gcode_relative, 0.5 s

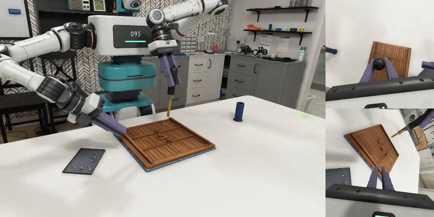R 436 -190 108, 6 76 -65, 67 44 59, 14. L 390 57 246, 39 15 -91, 36 -93 0, 34. Base. Camera 1107 -431 457, -80 49 -35, 51 86 3

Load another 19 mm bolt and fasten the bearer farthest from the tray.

T1 G91 G1 X3.8 Y-72.7 Z-19.6 A-28.1 B-16.7 C25.1 S14.7
T2 G91 G1 X-29.8 Y70.1 Z-37.1 A1.7 B-4.0 C29.2 S0.4
